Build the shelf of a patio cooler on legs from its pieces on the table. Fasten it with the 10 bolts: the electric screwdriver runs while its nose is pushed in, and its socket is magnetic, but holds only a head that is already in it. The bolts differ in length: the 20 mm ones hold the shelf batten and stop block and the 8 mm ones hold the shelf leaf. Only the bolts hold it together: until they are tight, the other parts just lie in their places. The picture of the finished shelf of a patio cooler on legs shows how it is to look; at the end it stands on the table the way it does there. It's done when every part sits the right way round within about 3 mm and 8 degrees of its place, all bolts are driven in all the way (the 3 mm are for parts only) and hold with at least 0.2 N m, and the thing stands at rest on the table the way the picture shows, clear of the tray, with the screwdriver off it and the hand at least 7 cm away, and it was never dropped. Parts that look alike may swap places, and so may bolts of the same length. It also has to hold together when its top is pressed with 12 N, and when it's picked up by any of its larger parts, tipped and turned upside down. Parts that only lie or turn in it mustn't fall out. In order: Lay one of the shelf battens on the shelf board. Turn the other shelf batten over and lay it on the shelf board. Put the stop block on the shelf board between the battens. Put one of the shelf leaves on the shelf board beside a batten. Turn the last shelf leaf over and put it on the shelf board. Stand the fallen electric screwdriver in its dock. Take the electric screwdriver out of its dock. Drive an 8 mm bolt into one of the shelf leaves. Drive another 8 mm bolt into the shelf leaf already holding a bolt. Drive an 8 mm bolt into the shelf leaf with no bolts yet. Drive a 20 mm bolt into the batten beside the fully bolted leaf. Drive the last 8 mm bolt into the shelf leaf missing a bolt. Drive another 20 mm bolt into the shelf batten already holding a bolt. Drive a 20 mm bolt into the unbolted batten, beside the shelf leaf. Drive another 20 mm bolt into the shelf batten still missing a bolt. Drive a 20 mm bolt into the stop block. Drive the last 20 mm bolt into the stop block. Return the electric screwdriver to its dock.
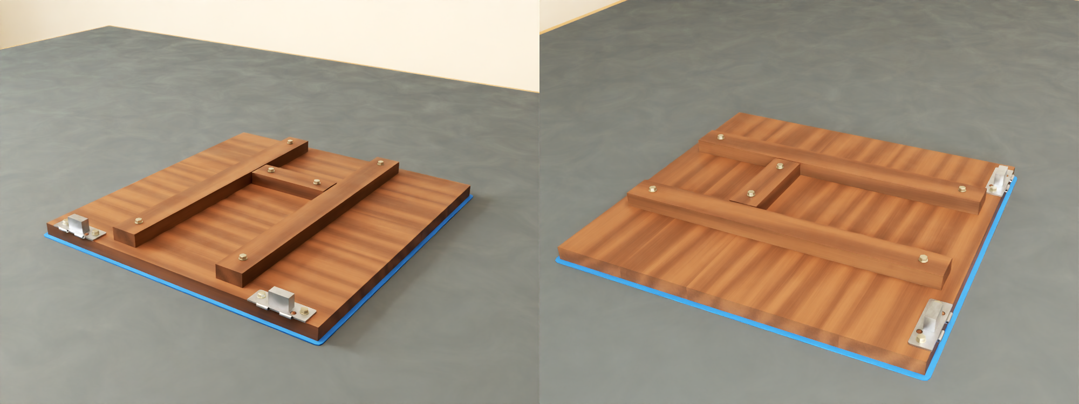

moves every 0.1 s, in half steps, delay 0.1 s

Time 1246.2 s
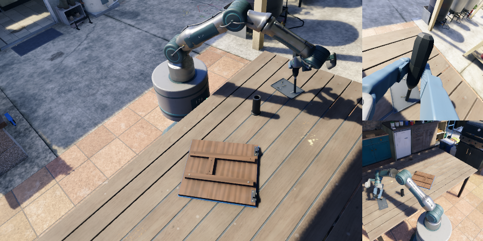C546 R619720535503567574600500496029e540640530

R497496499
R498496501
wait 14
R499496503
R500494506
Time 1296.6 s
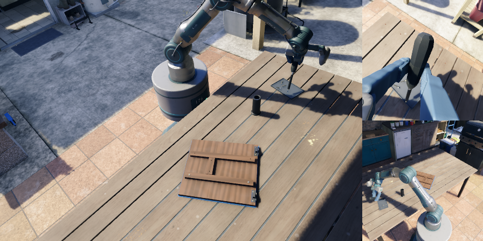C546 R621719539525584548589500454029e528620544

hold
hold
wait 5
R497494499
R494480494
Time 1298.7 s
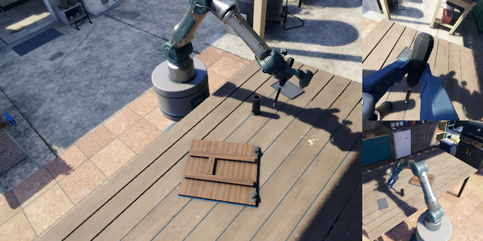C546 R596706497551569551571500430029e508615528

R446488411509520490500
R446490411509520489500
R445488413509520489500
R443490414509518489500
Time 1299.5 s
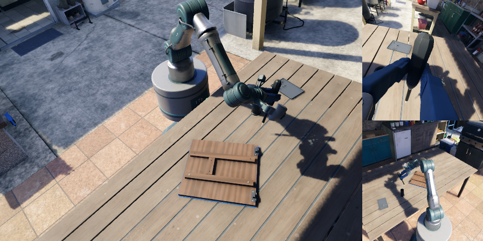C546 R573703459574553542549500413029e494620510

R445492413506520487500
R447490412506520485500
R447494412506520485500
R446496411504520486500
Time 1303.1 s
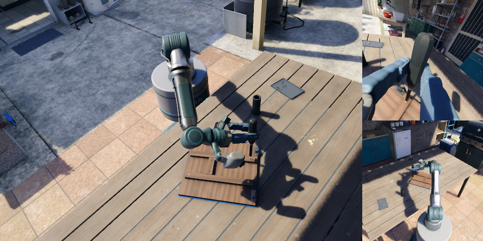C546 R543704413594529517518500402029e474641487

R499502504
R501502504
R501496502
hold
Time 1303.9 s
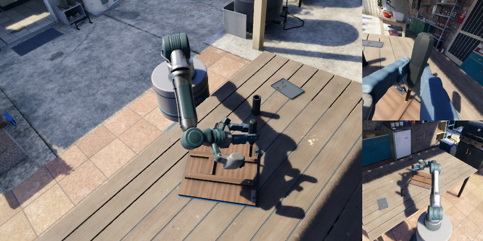C546 R543704412594529517518500402029e474642486

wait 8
R501494504
R502494506
R502498506
R499502504
R499504503
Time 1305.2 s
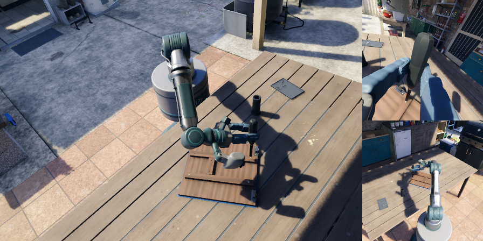C546 R544704413594529517518500402029e474641487

R501504502
R501504502
R501504504
R499504504
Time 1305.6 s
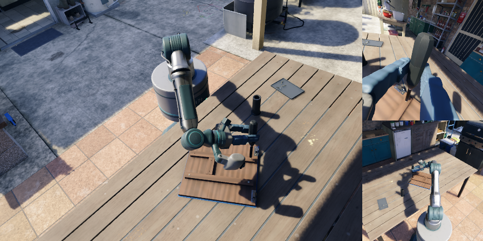C546 R544706413594529517518500402029e475642486

R499504504
R499504503
R499504503
R499496503
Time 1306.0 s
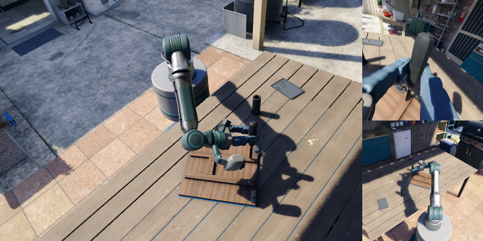C546 R544708413594529517518500402029e475643486

hold
hold
hold
hold
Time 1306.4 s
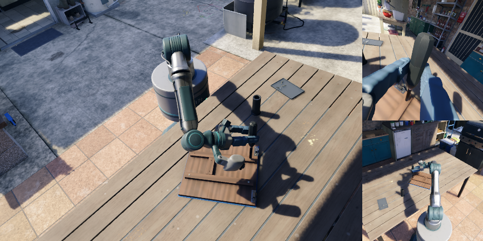C546 R544708413594529517518500402029e474643486

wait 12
R499498504
R499504504
R499508503
R501510502
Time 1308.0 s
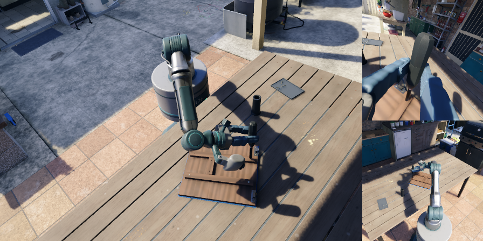C546 R544708413594529517518500402029e474643486

hold
R501506504
hold
R501506504
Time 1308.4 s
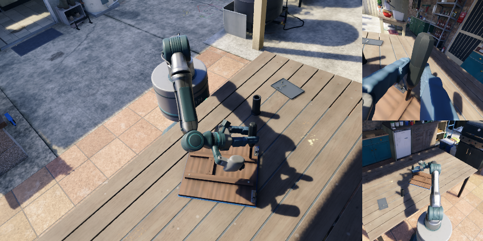C546 R543709413594529517518500402029e474644485

hold
R501506504
R501506504
hold
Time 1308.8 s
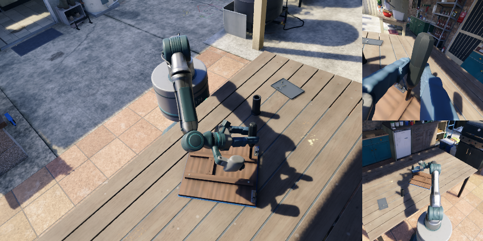C546 R544709413594529517518500402029e475644485

R501506504
hold
R501506504
hold
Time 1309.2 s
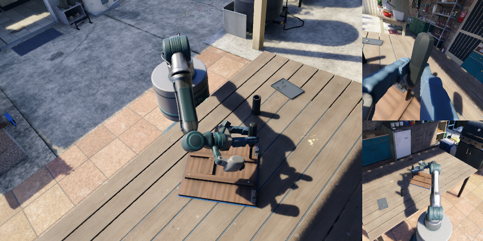C546 R544709413594529517518500402029e475644485

R501506504
hold
R499506504
hold
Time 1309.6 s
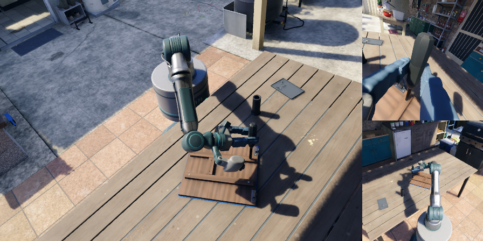C546 R544709413594529517518500402029e475644485

R501506504
R501506504
hold
R501506504
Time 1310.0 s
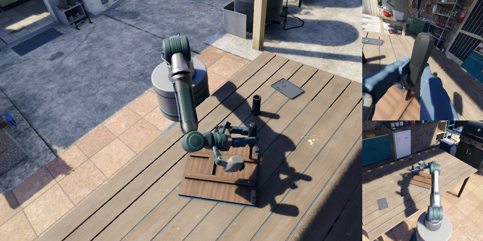C546 R544709413594529517518500402029e475644485

hold
R501506504
hold
R501506504
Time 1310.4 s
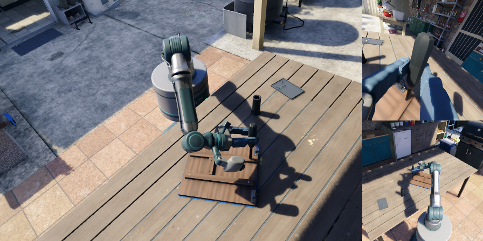C546 R544710413594529517518500402029e475644485

hold
R501506504
hold
R499506504
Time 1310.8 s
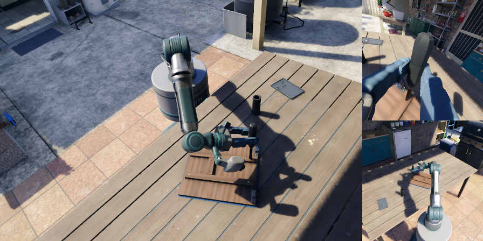C546 R544710413594529517518500402029e475644485

hold
R501506504
R501506504
R501506504
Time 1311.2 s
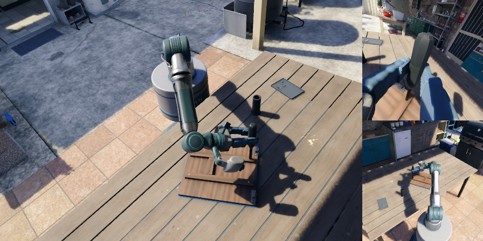C546 R543710413594529517518500402029e474644485

hold
R501506504
hold
R501508504
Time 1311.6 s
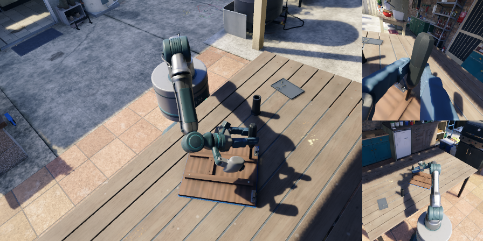C546 R543710413594529517518500402029e475645485

hold
R501506504
hold
hold
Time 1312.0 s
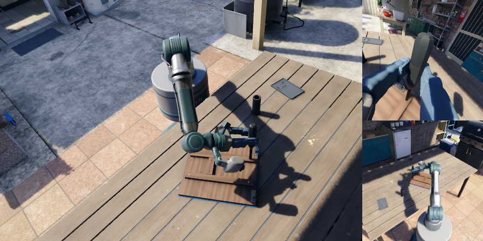C546 R543710413594529517518500402029e475645485

hold
R501506504
hold
hold
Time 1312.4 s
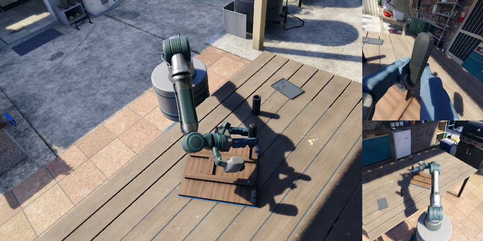C546 R543710413594529518519500402029e475645485

R501508504
hold
R501506504
hold
hold
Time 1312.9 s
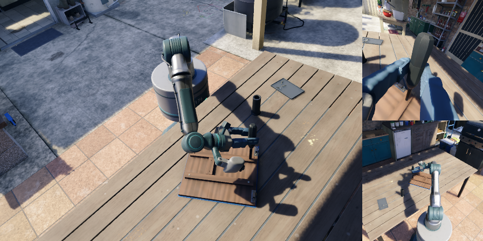C546 R543710413594529517518500402029e475645485

hold
R501508504
hold
R501506504
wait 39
R501498504
R499478504
R505462515
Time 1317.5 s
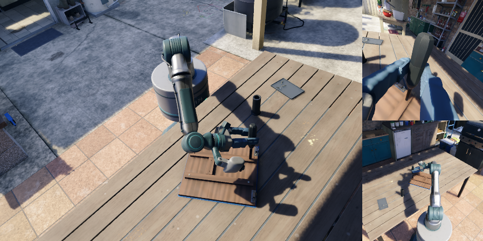C546 R543710413594529517518500402029e475645485

R515458533
R529468555
R542484574501498502500
R550494586
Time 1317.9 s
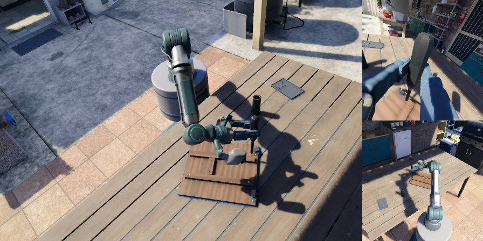C546 R547704418594529517518500402029e476637490

R554496591499498503500
R557496593499498503500
R558496590501496502500
R559498588501496502500
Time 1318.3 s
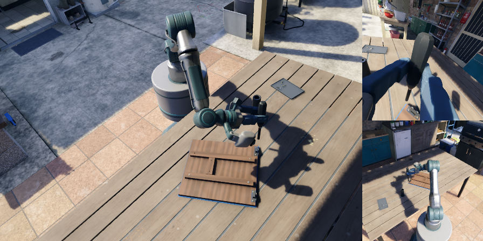C546 R558704436594531517518500402029e481626500

R559496592
R558494596
R556494597501498502500
R556494595
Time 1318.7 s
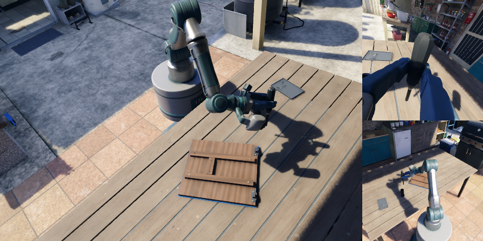C546 R570704455593532518519500402029e487618510

R557494595
R556494597499498503500
R554496596
R553494594501498502500
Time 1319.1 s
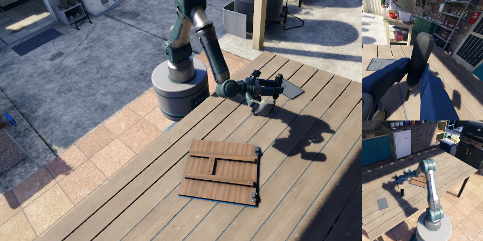C546 R583703475592533519520500402029e493612521

R557494593
R559494592500496500500
R555494593
R552494592501498502500
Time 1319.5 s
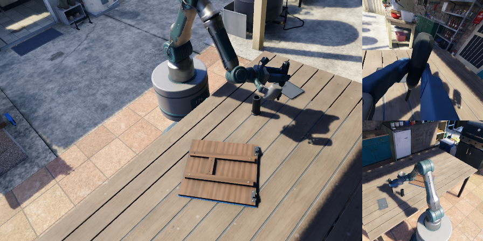C546 R595703494592534520521500402029e498609531

R553494594501498502500
R555496593
R554494591500498500500
R550502586501498502500
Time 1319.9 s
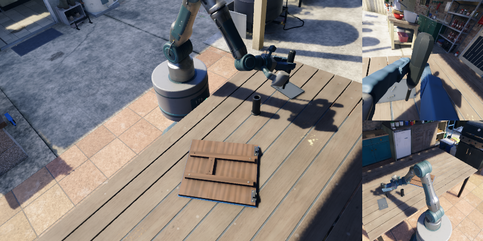C546 R606703513591535521522500402029e502606540

R543518578
R533532559
R519536536
R508528516
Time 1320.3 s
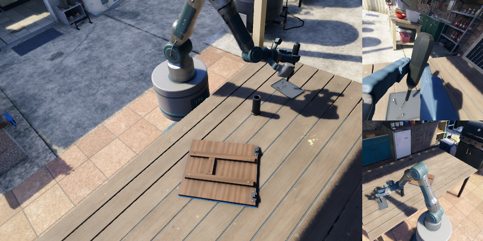C546 R616707529591536521523500403029e508607546

hold
hold
hold
hold
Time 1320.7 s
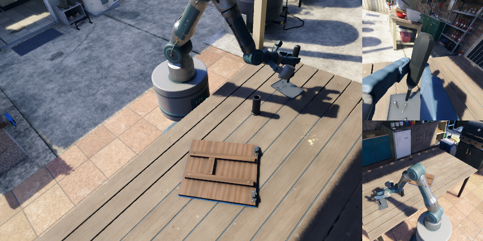C546 R617711531591536522523500403029e512609545

hold
hold
hold
R496496501
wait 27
R493500498
R486506496
R484510495
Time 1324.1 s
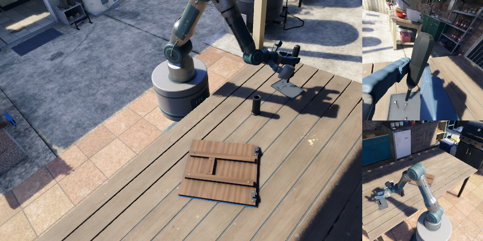C546 R617711531591536522523500403029e512609545

R484508495
R490504497
hold
hold
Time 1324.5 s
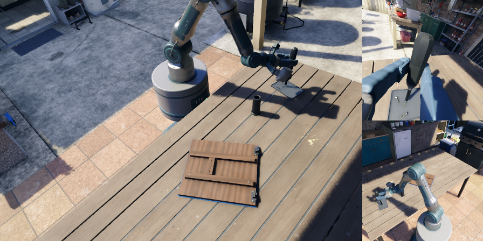C546 R614713530591536521523500403029e512610544

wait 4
R496498501
R496500499
R497502499
hold
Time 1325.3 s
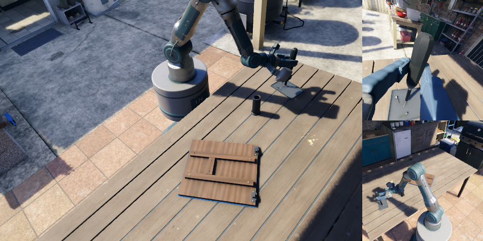C546 R614714530591536521523500403029e512610544

R498500501
R496500501
R496500501
R498496501
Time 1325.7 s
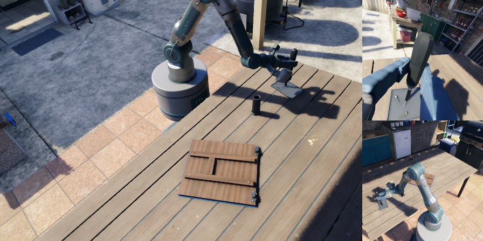C546 R614715530591536522523500403029e513610543

hold
hold
hold
hold
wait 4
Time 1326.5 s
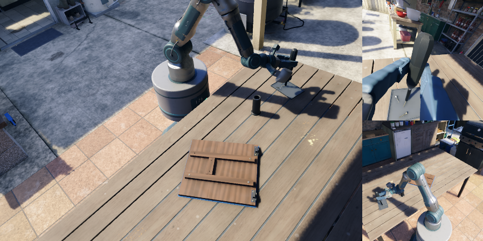C546 R614715530591536521523500403029e513610543

R496496501
hold
R494498502
R492498501
R490498501
R491498503
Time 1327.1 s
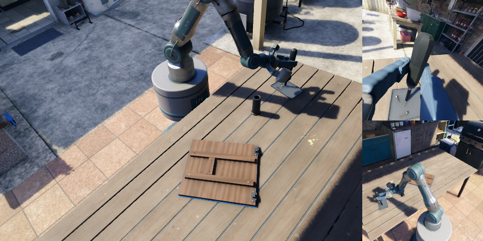C546 R614715530591536521523500403029e513610543

R491498503
R491498503
R491498503
R491496503
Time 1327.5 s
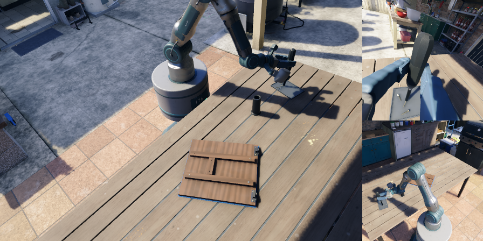C546 R612715531591536521523500403029e512610543

R491496503
R491496503
R491498503
R491498503
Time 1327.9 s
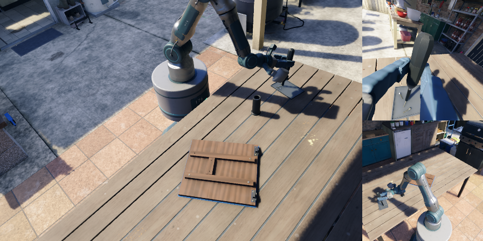C546 R611715531591536521523500403029e511609544

R491498503
R491498503
R491496503
R491496503
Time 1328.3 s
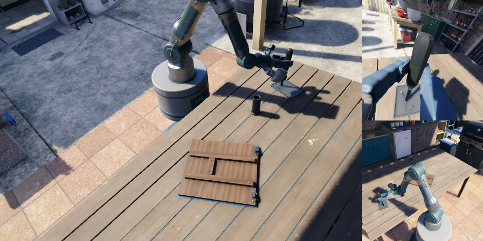C546 R609715532591536521523500403029e511609544

R491496503
R491498503
R491498503
R491496503
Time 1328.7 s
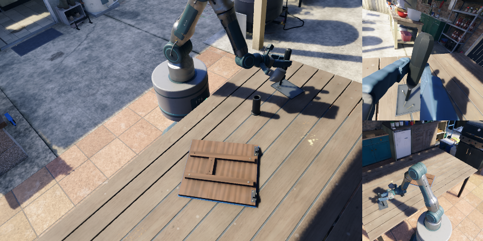C546 R608715533591536521523500403029e510609544

R491496503
R491496503
R491496503
R492492503
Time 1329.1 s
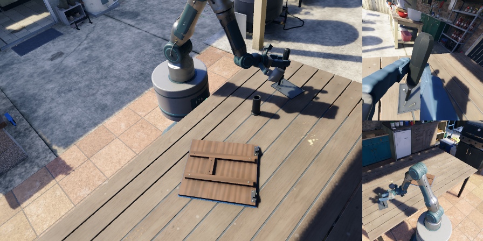C546 R606715533591536521523500403029e509608545

R494486502
R494478502
R497474503
R501480508501498504500
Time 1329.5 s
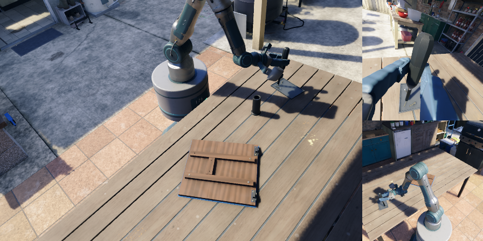C546 R605713534591536521523500403029e507607546

R506492517503494508500
R510500528508490512500
R511504539514486516500
R508508544517484524500
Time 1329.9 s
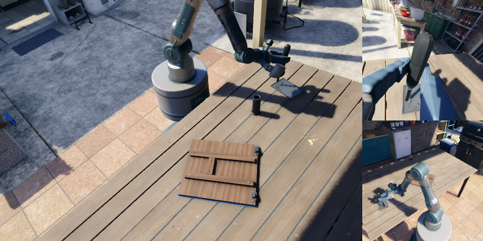C546 R607711537588540526527504404029e506606548

R504510543514484529500
R501512535510486530500
R501516529507490533500
R501520521503494535500
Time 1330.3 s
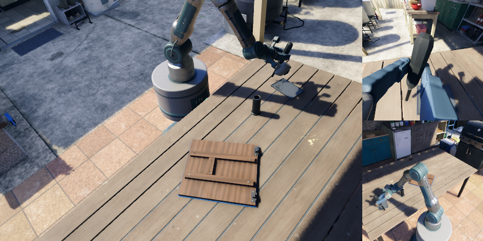C546 R609714546575553540535520408029e508606549

R502524512498496537500
R506524500493500534500
R511524490488504534500
R518522477485510530500
